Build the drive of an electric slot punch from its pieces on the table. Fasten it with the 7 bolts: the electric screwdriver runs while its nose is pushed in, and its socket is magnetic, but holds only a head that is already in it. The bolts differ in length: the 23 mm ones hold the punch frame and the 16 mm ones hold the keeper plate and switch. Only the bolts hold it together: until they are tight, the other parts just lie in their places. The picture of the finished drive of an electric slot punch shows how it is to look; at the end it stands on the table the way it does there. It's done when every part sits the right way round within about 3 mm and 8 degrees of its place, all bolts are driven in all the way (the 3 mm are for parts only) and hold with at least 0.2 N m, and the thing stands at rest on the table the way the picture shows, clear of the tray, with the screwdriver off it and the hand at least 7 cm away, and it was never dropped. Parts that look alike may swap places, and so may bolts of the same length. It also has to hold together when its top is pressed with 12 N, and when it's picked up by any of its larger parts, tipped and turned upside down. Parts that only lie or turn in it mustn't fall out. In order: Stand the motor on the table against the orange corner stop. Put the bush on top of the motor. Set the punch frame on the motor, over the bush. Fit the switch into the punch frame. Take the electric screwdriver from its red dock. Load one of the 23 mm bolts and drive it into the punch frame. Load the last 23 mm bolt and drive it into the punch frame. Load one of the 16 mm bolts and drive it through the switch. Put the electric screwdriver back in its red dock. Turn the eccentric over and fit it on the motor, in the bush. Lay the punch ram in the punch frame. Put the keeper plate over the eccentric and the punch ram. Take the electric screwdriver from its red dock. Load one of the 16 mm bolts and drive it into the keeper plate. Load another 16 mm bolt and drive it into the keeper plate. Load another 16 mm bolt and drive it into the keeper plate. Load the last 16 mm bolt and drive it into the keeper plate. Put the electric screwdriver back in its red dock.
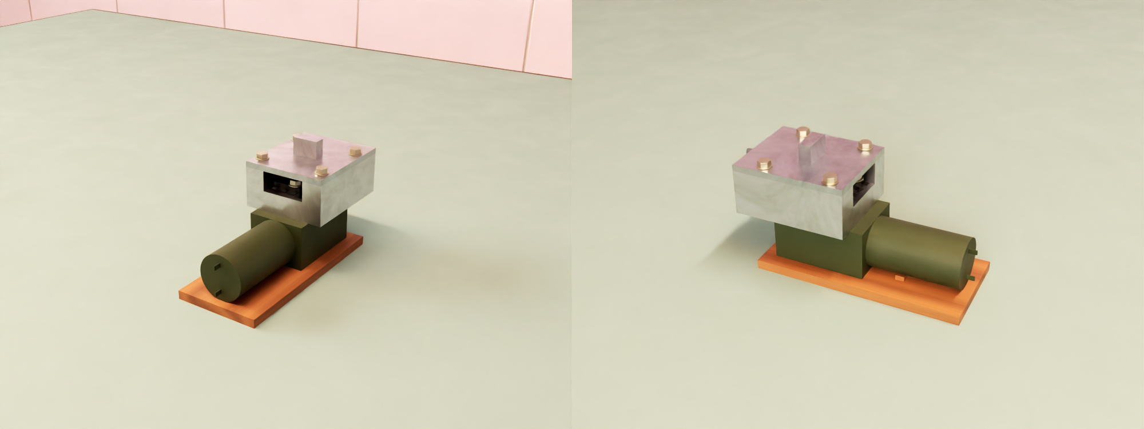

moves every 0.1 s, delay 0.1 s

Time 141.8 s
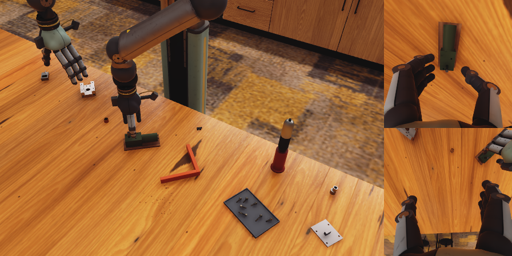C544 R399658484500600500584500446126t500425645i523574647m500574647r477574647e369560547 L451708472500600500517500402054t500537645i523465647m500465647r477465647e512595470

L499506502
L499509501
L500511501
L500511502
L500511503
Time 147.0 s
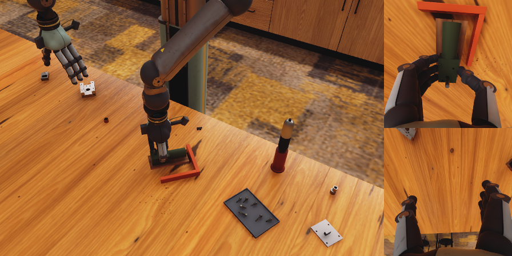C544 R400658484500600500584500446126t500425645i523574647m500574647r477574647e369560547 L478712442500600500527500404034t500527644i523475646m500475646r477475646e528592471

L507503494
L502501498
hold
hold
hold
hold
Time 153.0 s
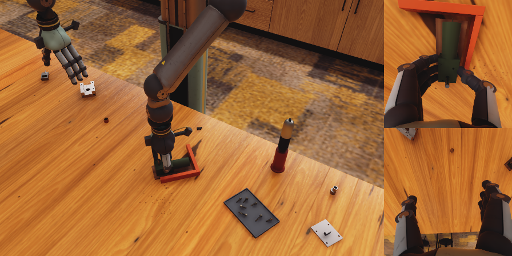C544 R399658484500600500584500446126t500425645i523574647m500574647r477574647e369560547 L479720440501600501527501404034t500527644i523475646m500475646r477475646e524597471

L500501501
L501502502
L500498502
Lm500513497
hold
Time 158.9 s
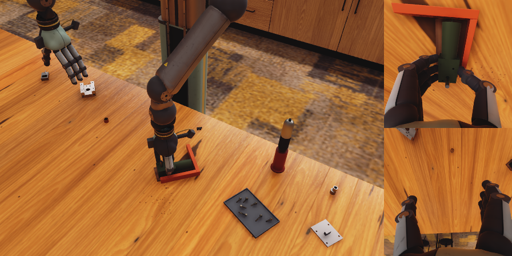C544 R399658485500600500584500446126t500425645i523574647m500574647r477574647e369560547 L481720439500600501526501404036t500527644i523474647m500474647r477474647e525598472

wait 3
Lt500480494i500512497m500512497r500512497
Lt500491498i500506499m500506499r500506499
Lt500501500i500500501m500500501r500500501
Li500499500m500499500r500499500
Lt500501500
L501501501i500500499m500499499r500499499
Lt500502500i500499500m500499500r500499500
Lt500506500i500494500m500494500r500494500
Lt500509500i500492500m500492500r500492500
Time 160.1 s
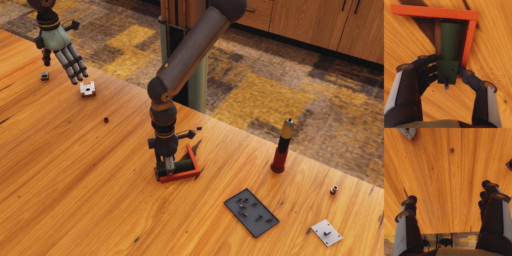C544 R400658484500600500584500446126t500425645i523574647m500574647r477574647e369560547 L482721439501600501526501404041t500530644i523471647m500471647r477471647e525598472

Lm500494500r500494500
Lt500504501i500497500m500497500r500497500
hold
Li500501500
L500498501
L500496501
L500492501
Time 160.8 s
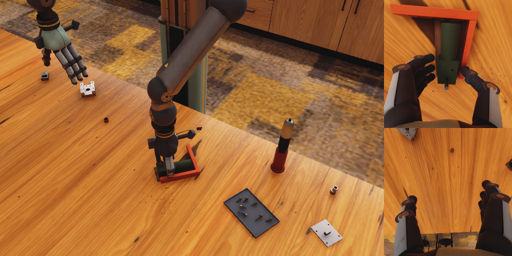C544 R399658484500600500584500446126t500425645i523574647m500574647r477574647e369560547 L482721439501600501526501404053t500536645i523465647m500466647r477466647e525597472

L500487501
L500482501
L500479502
L500481502
L500487502
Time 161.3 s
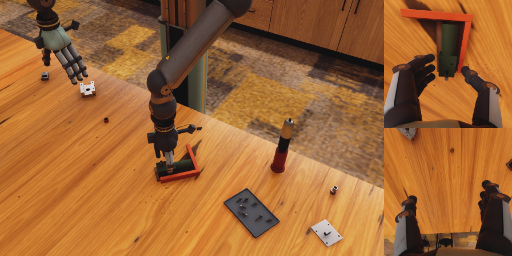C544 R399658484500600500584500446126t500425645i523574647m500574647r477574647e369560547 L482713439501600501526501404053t500536645i523466647m500466647r477466647e530592471

L500492501
hold
hold
hold
hold
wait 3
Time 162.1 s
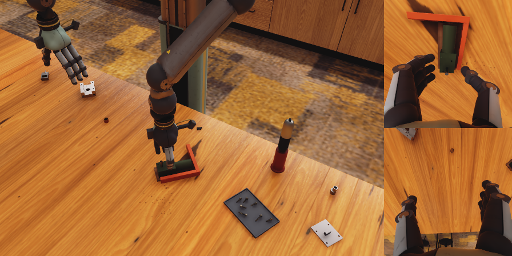C544 R399658484500600500584500446126t500425645i523574647m500574647r477574647e369560547 L482710439501600501526501404053t500536645i523466647m500466647r477466647e530592471

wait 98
Li500499500r500499500
Lt500507502i500488502m500493502r500488502
Lt500520503i500470501m500480503r500469502
Lt500530502i500451494m500472502r500451494
Lt500534498i500451487m500470499r500451487
Lt500524497i500465486m500477497r500461482
Li500482490
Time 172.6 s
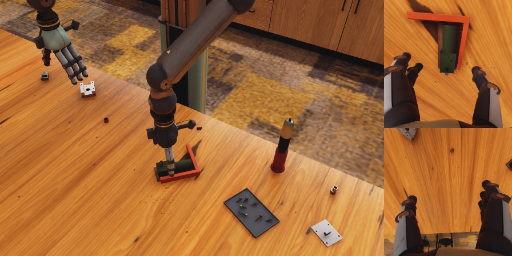C544 R399658484500600500584500446126t500425645i523574647m500574647r477574647e369560547 L482710439501600501526501404119t500569647i523411639m500432649r477410639e530592471

Lt500507498i500487490r500488490
Li500491493r500494495
hold
hold
hold
hold
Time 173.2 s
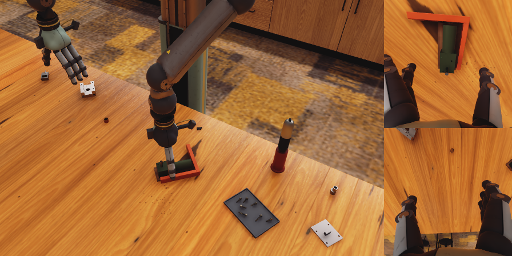C544 R399658484500600500584500446126t500425645i523574647m500574647r477574647e369560547 L482710439501600501526501404126t500576645i523397629m500426647r477397629e530592471

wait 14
R499499502 L499498502t500498500m500501500
R496498504 L497496505t500496502i500501501m500506502r500501501
R492498508 L493494508t500491503i500503503m500514504r500505504
R484497512 L488491513t500483505i500505505m500527506r500506505
R477496516 L482487520500501500500t500483504i500508506m500526504r500506505
R469495521 L475484527t500479504i500508506m500532502r500506505
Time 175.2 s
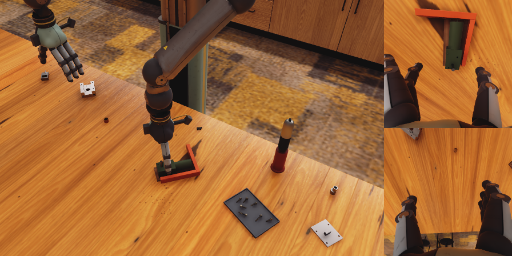C544 R393657488500600500584500446126t500425645i523574647m500574647r477574647e363559552 L477707444501600501526501403096t500562649i523403634m500449652r477402633e530590470

R465494525 L470484531501500500500t500486501i500508506m500520499r500506505e486495497
R462494526 L468488534501501500500t500486499m500517497r500507505
R462494526e478493526 L468492535501501500500t500490498i500502501m500507497r500507505
R463493526 L467496535t500484495m500517490
R464492526 L466500534501501500500t500481493i500501501r500506504
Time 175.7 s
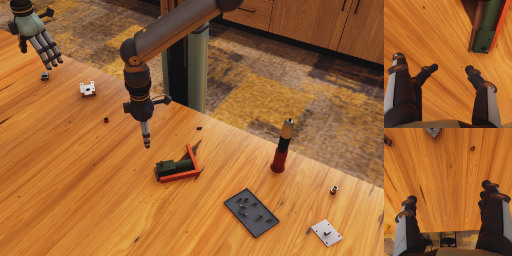C544 R373654502500600500584500446126t500425645i523574647m500574647r477574647e349555567 L459702462500600502525502403051t500543649i523414642m500475649r477411640e521590469

R465493526 L466503535t500480492i500498499m500515491r500503502
R467493525 L465505536t500485494i500498498m500506496
R471494522 L465506537501501501500t500488493i500498499m500508490r500499499
R476495517e493496516 L466507536t500504493i500485488m500487492r500484488e465510507
R483496511 L469510534t500503487m500485492
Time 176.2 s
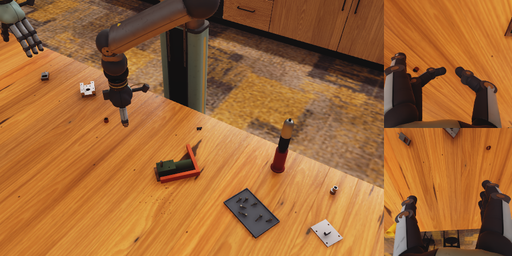C544 R356651513501600500584500446126t500425645i523574647m500574647r477574647e341554581 L440705481500600504523504403015t500522640i523411640m500490635r477412640e504596471

R490497506 L470513532500501500500t500503491m500487496
R496499503 L471518531t500501492i500493494m500494497r500494495
L472521529501501501500m500498499
L475523526
L479524523r500499499
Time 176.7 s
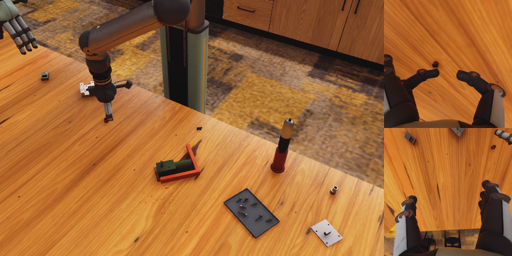C544 R352651515500600500584500446126t500425645i523574647m500574647r477574647e340553583 L424715497500600505522505403032t500526628i523398629m500476630r477398630e486605480

L485521517
L491515511
L496510507
L500506503
L501502500
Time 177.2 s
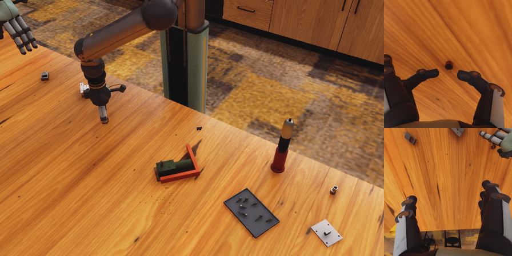C544 R352651515500600500584500446126t500425645i523574647m500574647r477574647e340553583 L419724502500600505522505403033t500526629i523398629m500476631r477399630e480611485

L501500500
hold
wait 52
L501500501
L501502501
L501505501500501500500
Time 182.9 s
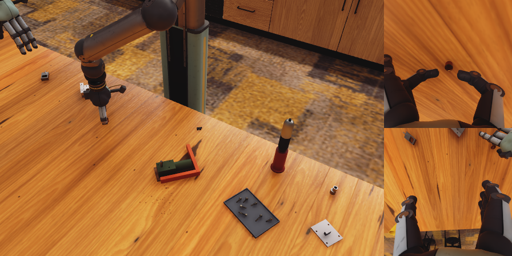C544 R352651515500600500584500446126t500425645i523574647m500574647r477574647e340553583 L419724502499600505522505402033t500526629i523398629m500476631r477399630e480611486

L501507501
L502508501
L502508501
L501507501
L501504501
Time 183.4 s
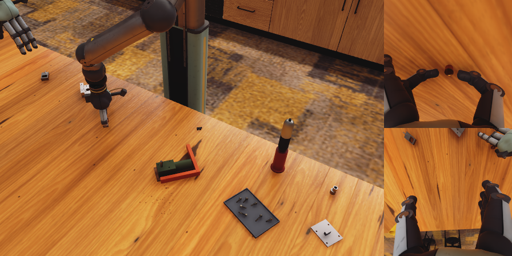C544 R352651515500600500584500446126t500425645i523574647m500574647r477574647e340553583 L419729503500600505521505402033t500526629i523398629m500476631r477399630e479614488

L501502501
hold
hold
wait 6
L502499500
L502499499t500499500
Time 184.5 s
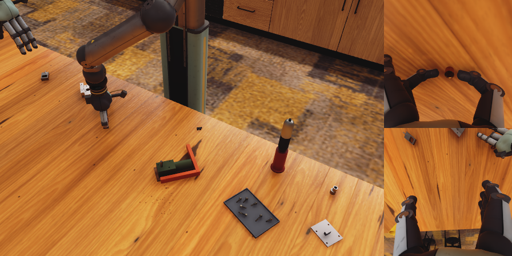C544 R352651515500600500584500446126t500425645i523574647m500574647r477574647e340553583 L419730503500600505521505402033t500526629i523398629m500476631r477399630e479614488

Lt500495500m500504500
L501499499t500494500m500505500
Lt500495500m500505500
Lm500505500
Lt500498500m500505500
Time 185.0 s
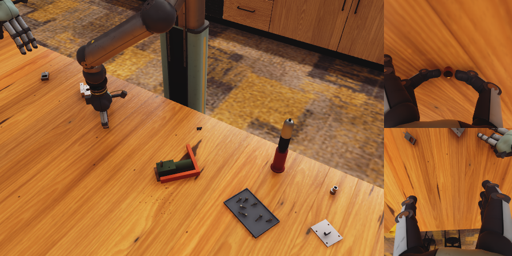C544 R352651515500600500584500446126t500425645i523574647m500574647r477574647e340553583 L419730502500600505521505402023t500521629i523398629m500481631r477399630e479614488

Lt500498500m500505500
Lt500497500m500505500
Lt500496500m500505500
Lt500496500m500505500
Lt500499499m500503498
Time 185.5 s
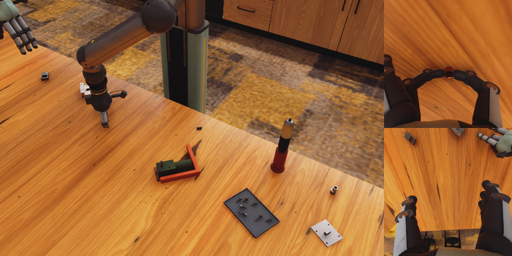C544 R352651515500600500584500446126t500425645i523574647m500574647r477574647e340553583 L419730502500600505521505402015t500518630i523398629m500486631r477399630e479614488

Lt500496497i500503503m500509495r500501501
Lt500492495i500506505m500514491r500505504
Lt500491494m500515491r500508506
Lt500490495i500506505m500515492r500507506
Li500506505r500506505
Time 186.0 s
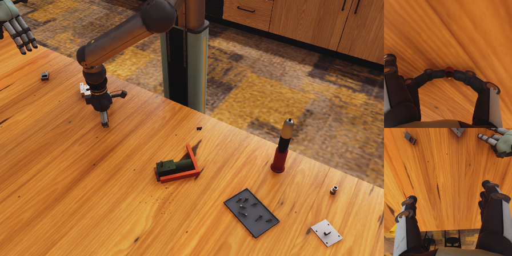C544 R352651515500600500584500446126t500425645i523574647m500574647r477574647e340553583 L419730502500600505521505402012t500518628i523403634m500488630r477405636e479614488

Li500507505r500507504
Li500507505m500515491
Li500507504r500503502
Li500507504
hold
Li500507504
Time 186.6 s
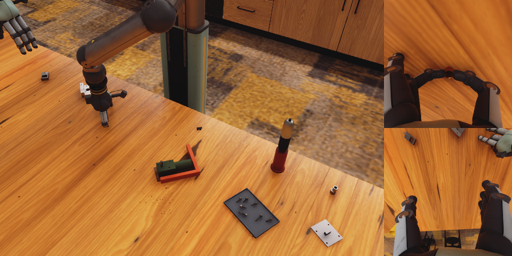C544 R352651515500600500584500446126t500425645i523574647m500574647r477574647e340553583 L419729502499600506521506402012t500518629i523413641m500488630r477412640e479614488

hold
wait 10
L502499500
L501497500
L502493499
L502489499
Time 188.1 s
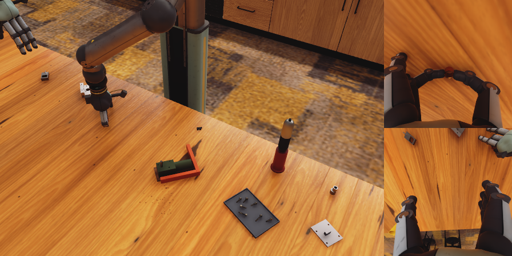C544 R352651515500600500584500446126t500425645i523574647m500574647r477574647e340553583 L419728502500600505521505402012t500518629i523418643m500488630r477413641e479613487

L506485496499499500500i500502501e505489492
L510482491500497500500
L516483484500495500500i500501500
L521486477500494500500i500501500
L527490471500493500500i500501500
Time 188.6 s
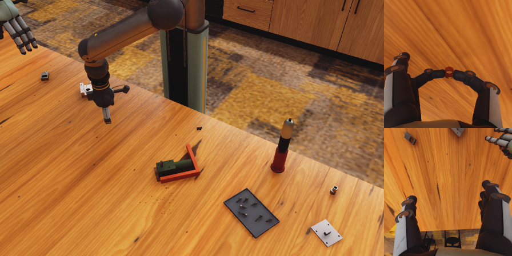C544 R352651515500600500584500446126t500425645i523574647m500574647r477574647e340553583 L425720495499600505527505404012t500518629i523420644m500488630r477413641e487607480

L530491466500491500500i500502501
L533491465500491500500
L534492466500491500500e532489488
L533493467500490500500
L534492464500490500500
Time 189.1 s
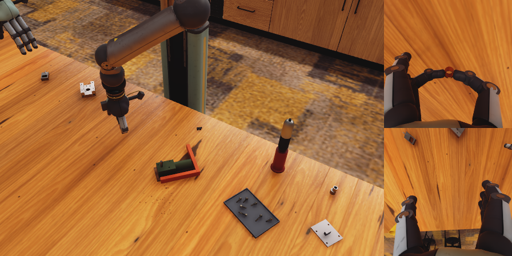C544 R353651515500600500584500446126t500425645i523574647m500574647r477574647e340553583 L443716476498600504544505410012t500518629i523422645m500488630r477413641e506602473

L534492464501491500500
L534493465500491500500
L533493465500490500500
L532493466500490500500e520490498
L533492465500491500500
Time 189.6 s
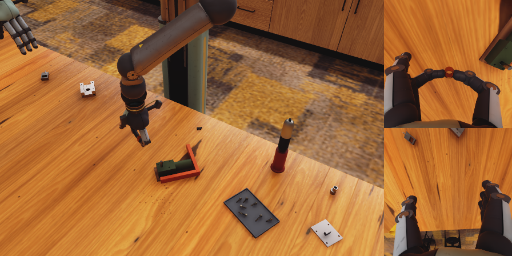C544 R353650515500600500584500446126t500425645i523574647m500574647r477574647e340553583 L461712456497600505560505420012t500518629i523422645m500488630r477413641e521597471

L531492465500491500500
L528496469500491500500
L524500473499493500500
L518503480499495499500
L512503488500496499500
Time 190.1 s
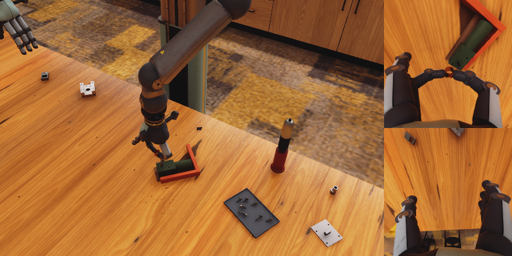C544 R353650515500600500584500446126t500425645i523574647m500574647r477574647e340553583 L475711440497600504570505429012t500518629i523422645m500488630r477413641e528596471

L507504494500498500500
L503504498
hold
hold
hold
L500499501
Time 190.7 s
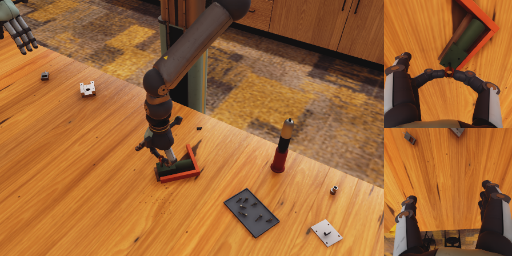C544 R353650515500600500584500446126t500425645i523574647m500574647r477574647e340553583 L477713438497600504571505430012t500518629i523422645m500488630r477413641e528597472

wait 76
L500501501500500499500
L500504501501500499500
L499507501501500499500
L500508501501500499500
L500509501
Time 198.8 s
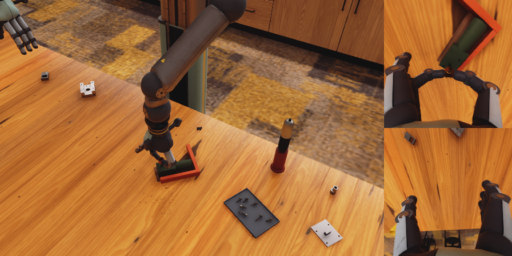C544 R353651515500600500584500446126t500425645i523574647m500574647r477574647e340553583 L476716438498600506571505430012t500518629i523422645m500488630r477413641e524599472

L501509501
L501506501
L501503501
L500501501
L500500501
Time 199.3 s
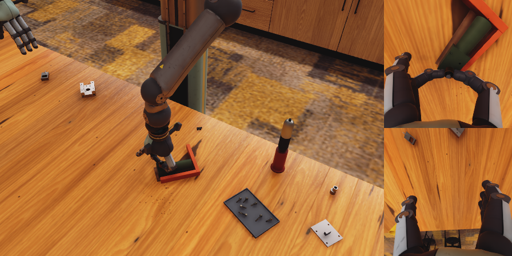C544 R353650515500600500584500446126t500425645i523574647m500574647r477574647e340553583 L477719438498600506572505430012t500518629i523422645m500488630r477413641e522601472

hold
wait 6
L500500502
L500501502
L500501501
L501501501
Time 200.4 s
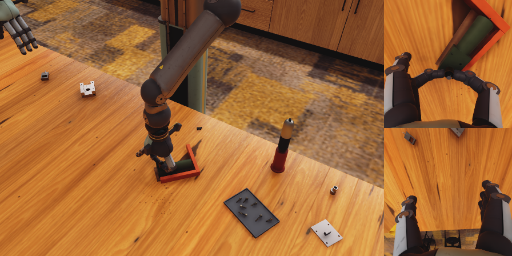C544 R353650515500600500584500446126t500425645i523574647m500574647r477574647e340553583 L477720438498600506571505430012t500518629i523422645m500488630r477413641e522601473

L501501501
L501501501
L500499502
Lt500490495
hold
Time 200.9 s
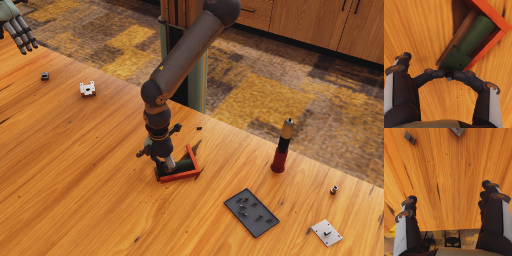C544 R353650515500600500584500446126t500425645i523574647m500574647r477574647e340553583 L477721438498600506571505430012t500518628i523422645m500488630r477413641e522602473

hold
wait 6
Lt500493496m500512494r500499499
Lt500497499m500504498
Lt500501500m500500501r500499500
Lm500499500r500498499
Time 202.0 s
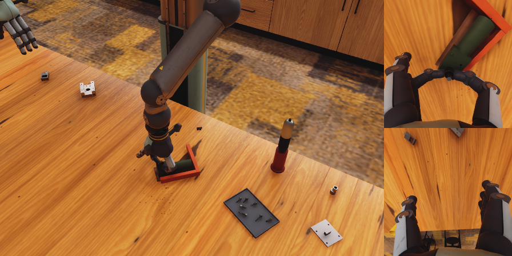C544 R353650515500600500584500446126t500425645i523574647m500574647r477574647e340553583 L477721438498600506572505430013t500518629i523422645m500487631r477415643e522602473

Lt500501500
Lt500501500m500499499
Lt500503500m500498499
Lt500504500m500497499
Lt500504500
Lt500501500i500492496m500497500r500495497
Lt500499500i500486492r500493495
